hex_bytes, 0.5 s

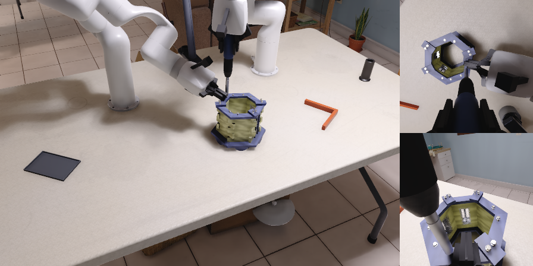R 67 656 1053, 83 36 -42, -49 11 -87, 0. L 90 485 1064, 0 100 0, -95 0 32, 34. Camera 1572, 0 62 79, 100 0 0

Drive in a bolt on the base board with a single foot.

800800800800800800FF4800800800800800800FF2
